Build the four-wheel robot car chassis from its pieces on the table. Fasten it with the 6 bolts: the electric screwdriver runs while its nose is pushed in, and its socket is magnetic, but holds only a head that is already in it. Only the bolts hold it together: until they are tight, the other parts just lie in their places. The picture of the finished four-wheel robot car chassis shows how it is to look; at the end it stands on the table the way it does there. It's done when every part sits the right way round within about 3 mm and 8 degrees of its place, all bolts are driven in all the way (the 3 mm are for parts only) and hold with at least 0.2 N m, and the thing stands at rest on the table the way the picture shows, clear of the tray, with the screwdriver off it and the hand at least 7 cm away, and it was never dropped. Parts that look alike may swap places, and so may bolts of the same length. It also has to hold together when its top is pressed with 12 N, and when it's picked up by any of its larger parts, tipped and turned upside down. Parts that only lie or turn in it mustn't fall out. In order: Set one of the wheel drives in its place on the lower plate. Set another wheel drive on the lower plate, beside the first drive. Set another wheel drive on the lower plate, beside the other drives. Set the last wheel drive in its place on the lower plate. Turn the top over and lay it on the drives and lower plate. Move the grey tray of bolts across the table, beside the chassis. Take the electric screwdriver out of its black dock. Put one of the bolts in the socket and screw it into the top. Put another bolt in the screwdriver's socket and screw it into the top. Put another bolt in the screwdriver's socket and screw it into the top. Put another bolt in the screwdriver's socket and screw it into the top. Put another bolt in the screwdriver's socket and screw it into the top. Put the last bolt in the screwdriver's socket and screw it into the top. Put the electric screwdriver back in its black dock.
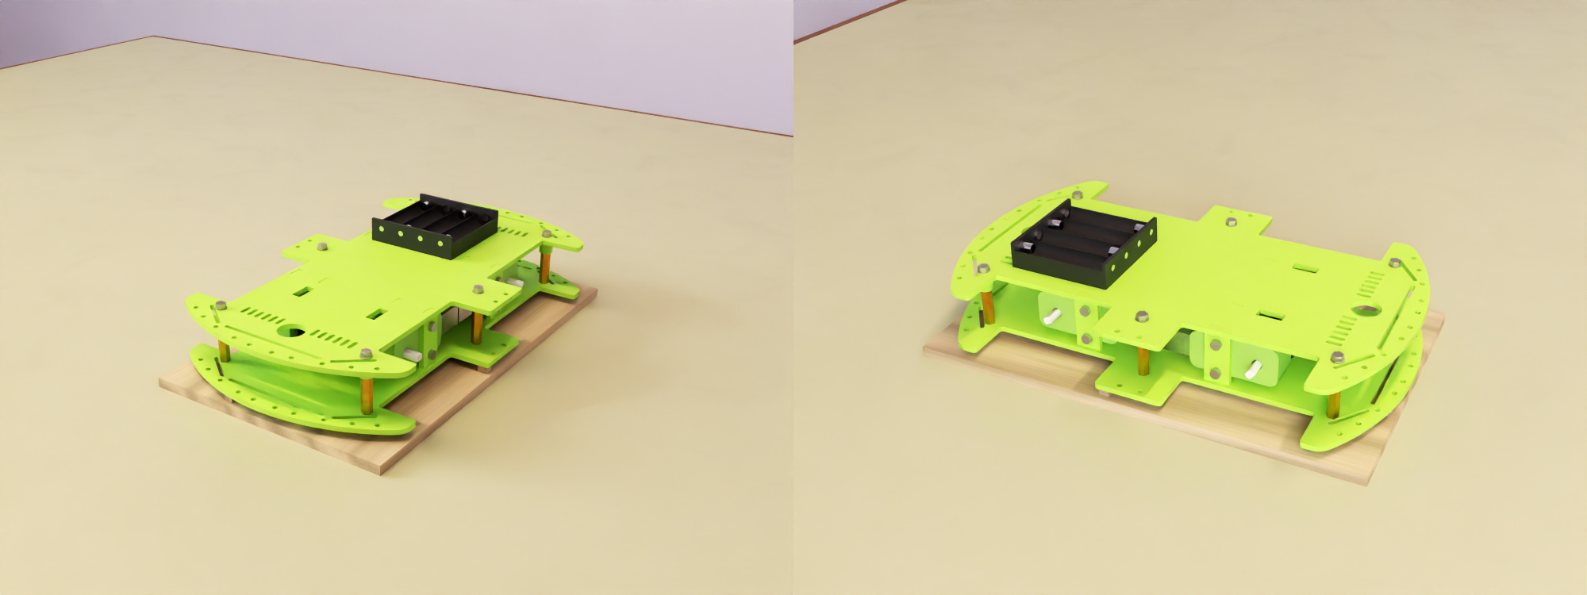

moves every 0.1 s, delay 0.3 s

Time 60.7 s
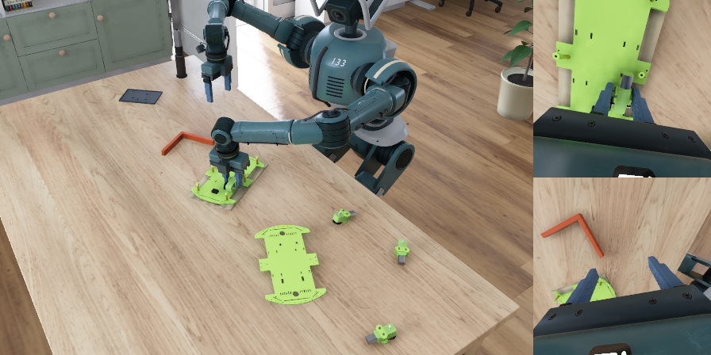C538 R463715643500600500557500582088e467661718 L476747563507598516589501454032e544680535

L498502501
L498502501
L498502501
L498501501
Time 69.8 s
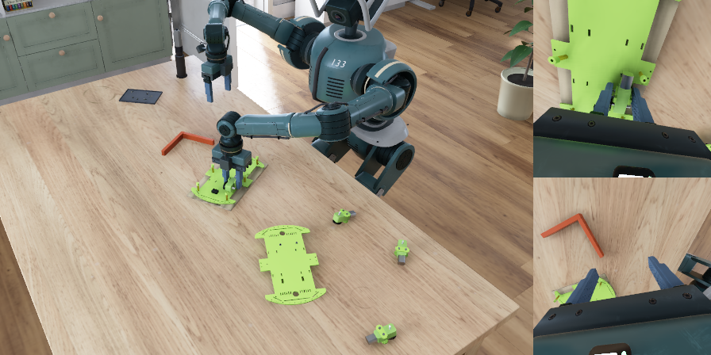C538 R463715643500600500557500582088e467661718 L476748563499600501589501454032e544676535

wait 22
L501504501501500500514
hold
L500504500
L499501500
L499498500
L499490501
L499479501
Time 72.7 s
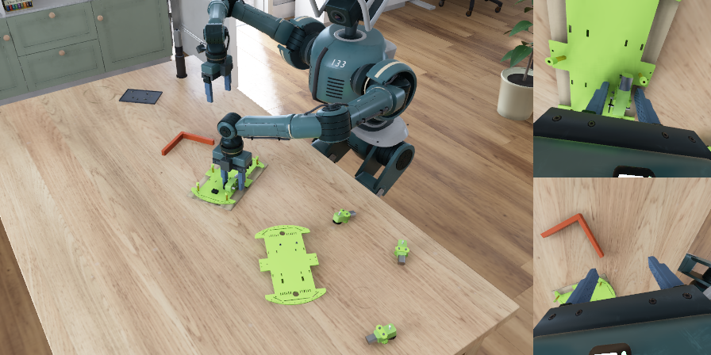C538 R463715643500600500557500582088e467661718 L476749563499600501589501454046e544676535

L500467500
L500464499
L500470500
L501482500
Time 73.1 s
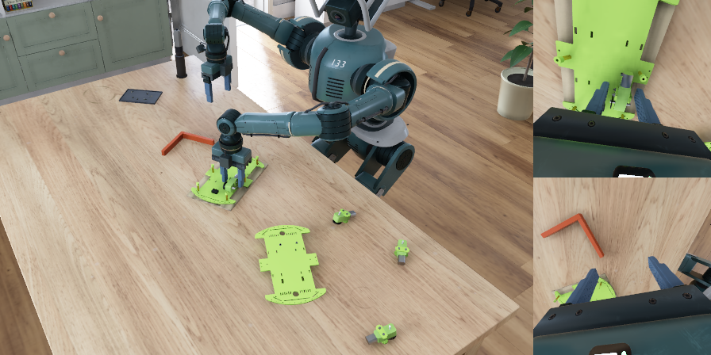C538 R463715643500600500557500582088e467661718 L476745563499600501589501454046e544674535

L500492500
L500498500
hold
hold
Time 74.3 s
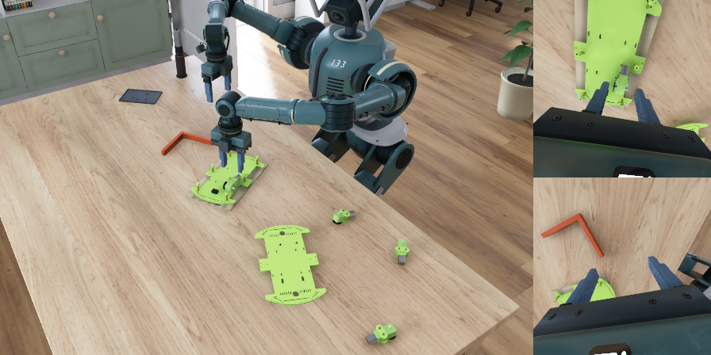C538 R463715643500600500557500582088e467661718 L476732563499600501589501454046e546669535

B500514500
B500517500
B500521499
B499523499
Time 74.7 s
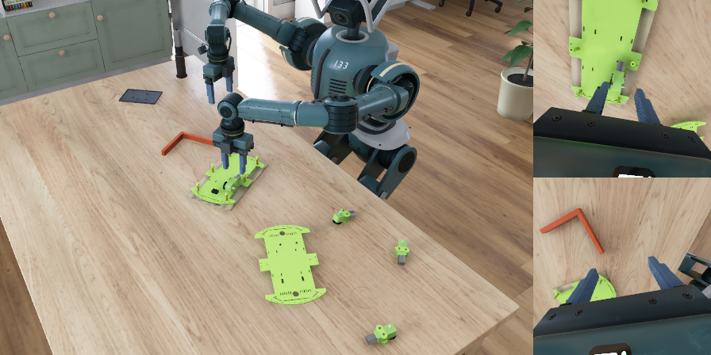C538 R465715640500600500557500582088e468661716 L478732560499600501589501454046e548669533

B499526500
B500528500
B500530500
B500532499
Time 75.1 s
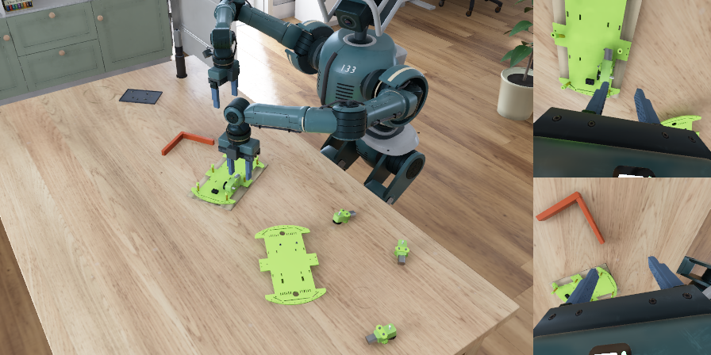C538 R470715632500600500557500582088e473661709 L483732553499600501589501454046e552669526

B500535499
B500536499
B499537500
B499538500
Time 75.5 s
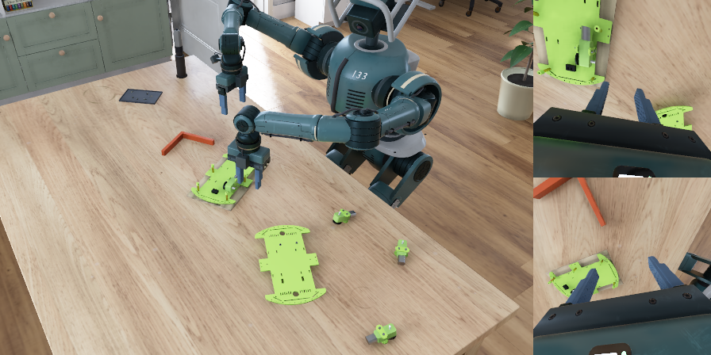C538 R477715622500600500558500582088e480661698 L490732542499600501589501454046e559669515

B500540500
B500540499
B500540499
B499540499
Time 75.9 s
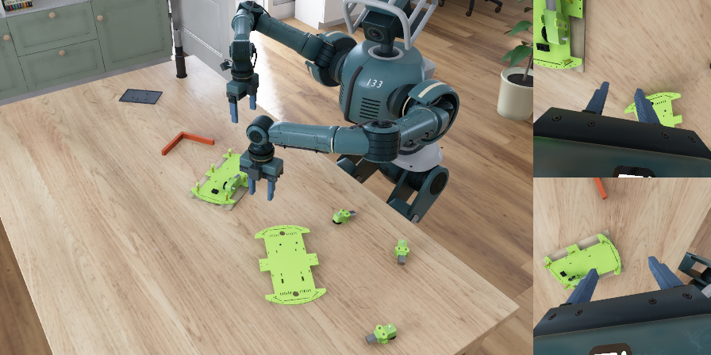C538 R486715608500600500558500582088e489661685 L499732528499600501589501454046e567669502

B499540500
B500540500
B500539500
B500538499
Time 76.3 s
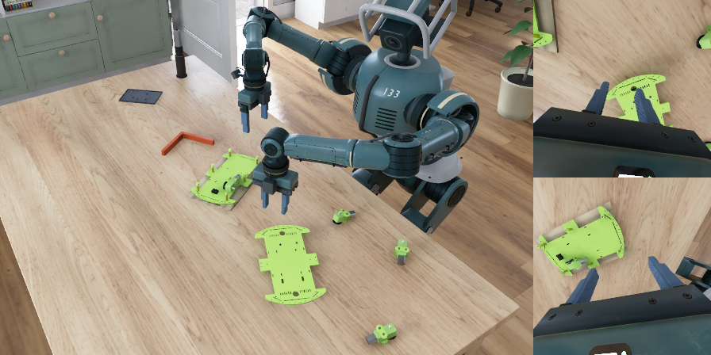C538 R495715594500600500558500582088e498661671 L508732514499600501589501453046e576669487

B500536499
B500534499
B499532500
B499531500
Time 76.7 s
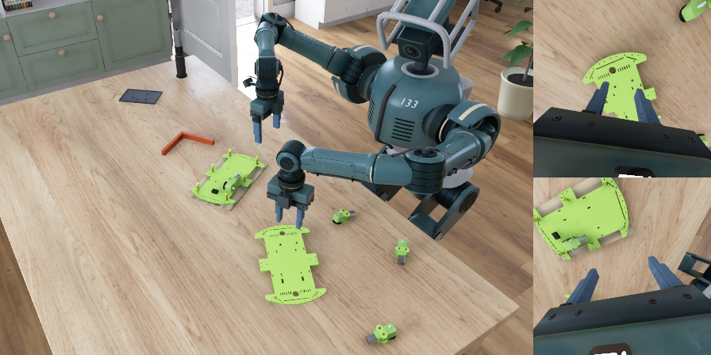C538 R504715580500600500558500582088e507661657 L516732500499600501588501453046e585669473

B500529500
B500527500
B500523500
B500520499
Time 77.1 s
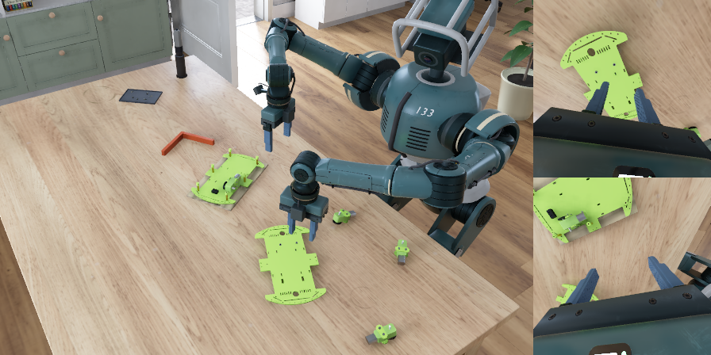C538 R512715569500600500558500582088e515661645 L524732489499600501588501453046e593669462

B500518499
B500515500
B500512500
B500509500
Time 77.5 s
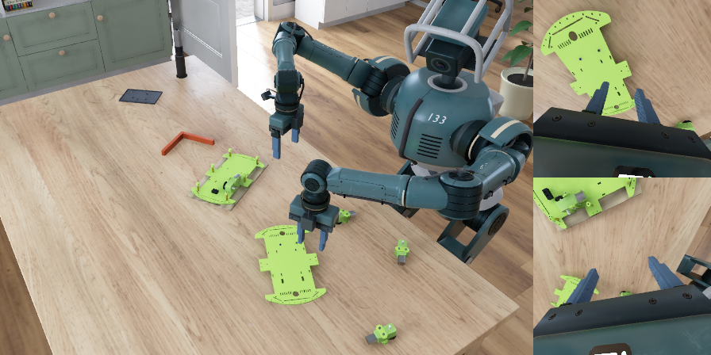C538 R517715561500600500558500581088e520661637 L529732481499600501588501453046e598669453

B500506500
hold
hold
hold
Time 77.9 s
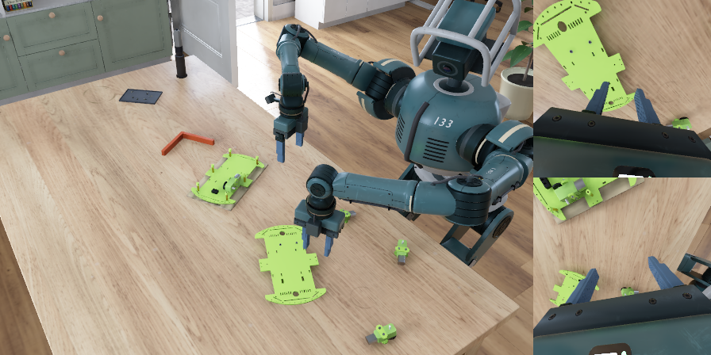C538 R519715557500600500558500581088e523661632 L531732477499600502588501453046e601669448

hold
hold
hold
hold
hold
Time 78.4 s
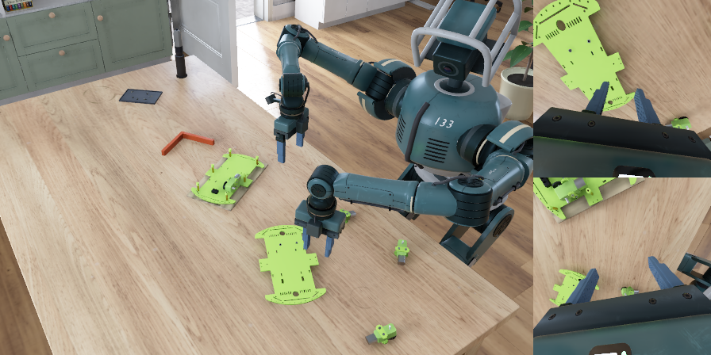C538 R519715556500600500558500581088e524661632 L531732476499600501588501453046e601669448

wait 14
L501500501500501500540
L503500505500506501540
L505500511499513501540
L509500519498523502533
L513500527497532502500
L516500530497536503500
L516500532497537502500
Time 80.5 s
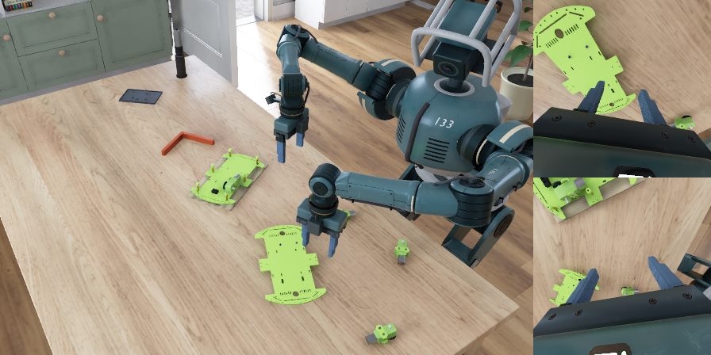C538 R520715556500600500558500581088e524661632 L533732478499600501584502445064e602669447

L516500532496537502500
L516500532496537502500e496494506
L516500532495537501500
L516501531495537501500
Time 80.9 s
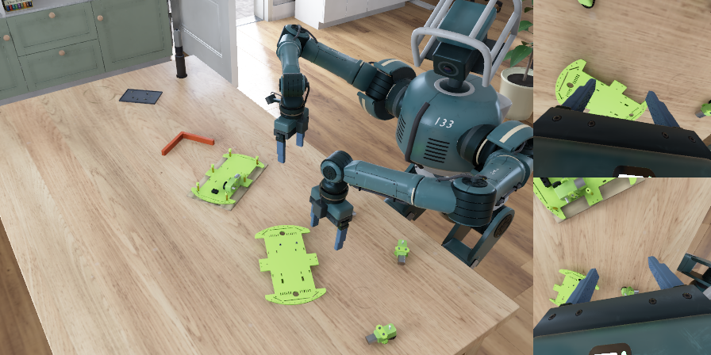C538 R520715556500600500558500581088e524661632 L539732491494600498547501412088e602668447

L517502531495537501500
L517502530494536500500
L516501529493536500500
L516500529493537500500
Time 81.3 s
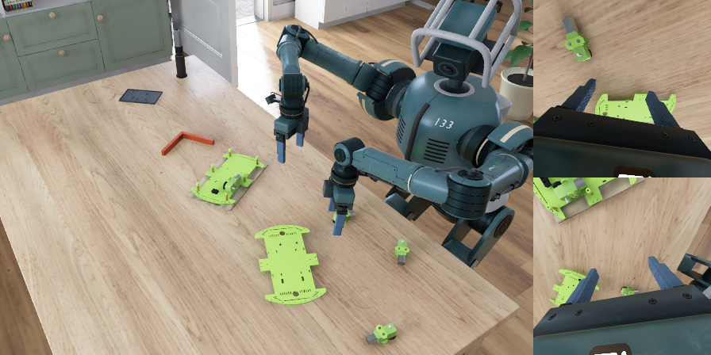C538 R520715556500600500558500581088e524661632 L546732504490599495493494400088e600666450

L516501530493536500500e487493517
L515503528493533500500
L511509523494526499500
L507513515496518499500
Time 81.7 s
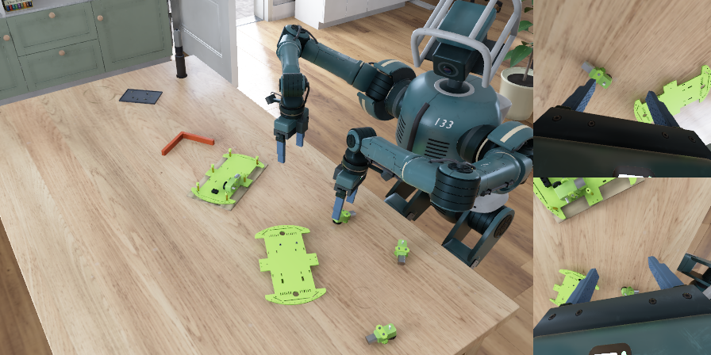C538 R519715556500600500558500581088e524661632 L554732517486599492443485420088e595665455

L504514508498509500500
L501511503500503500500
L500507501
hold
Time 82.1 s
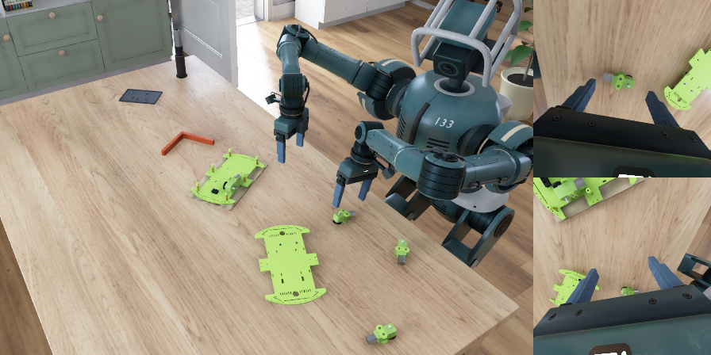C538 R519715556500600500558500581088e524661632 L559736526483598490416480449088e590664462

hold
hold
hold
hold
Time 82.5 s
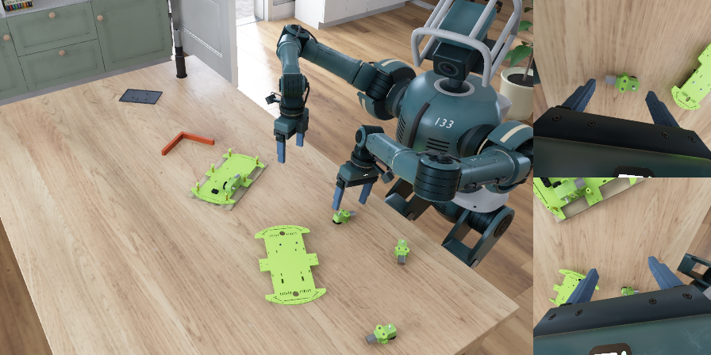C538 R520715556500600500558500581088e524661632 L559739527482598490415480452088e589666463

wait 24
L499503500
L498509499
L496516499
L495520499
L495519499
L497513499
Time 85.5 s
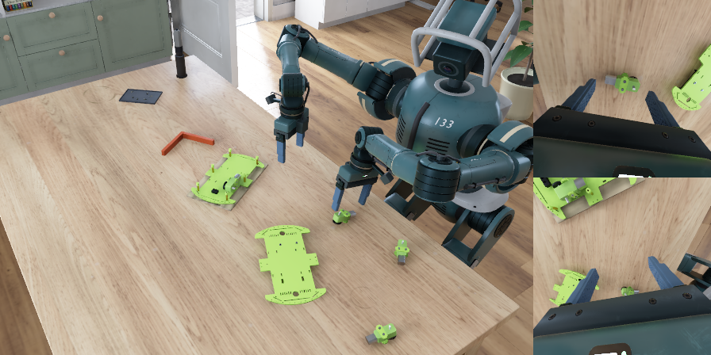C538 R520715556500600500558500581088e524661632 L559741527482598490415480452088e589667463

L498508499
hold
hold
L500500500500501500460
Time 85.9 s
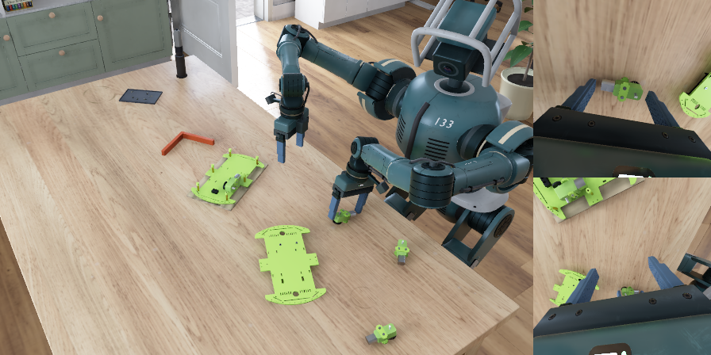C538 R519715556500600500558500581088e524661632 L557748527482598490415480452088e587671464

L500500500500500500460
L500500500500500500460
L500500500500500500460
L500500500500500500460
